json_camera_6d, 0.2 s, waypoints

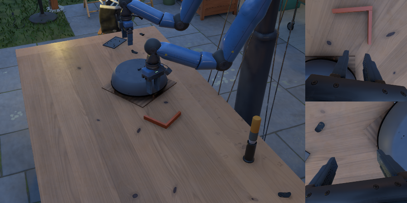R -146 -360 2067, 1 81 59, 36 55 -75, 94. L 2 -58 1687, 1 81 59, -76 39 -52, 35. Base. Camera 1855, -1 -81 -59
{"right": {"position": [-0.146, -0.360, 2.067], "rotation": [0.931, -0.219, 0.291, 0.364, 0.547, -0.754], "gripper": 0.094}, "left": {"position": [0.002, -0.058, 1.687], "rotation": [0.645, 0.447, -0.619, -0.764, 0.387, -0.516], "gripper": 0.035}, "base": [0.000, 0.000, 0.000]}

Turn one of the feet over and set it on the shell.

{"right": {"position": [-0.145, -0.360, 2.067], "rotation": [0.931, -0.219, 0.291, 0.364, 0.547, -0.754], "gripper": 0.094}, "left": {"position": [0.031, -0.029, 1.657], "rotation": [0.826, 0.321, -0.463, -0.564, 0.491, -0.665], "gripper": 0.035}, "base": [0.000, 0.000, 0.000]}
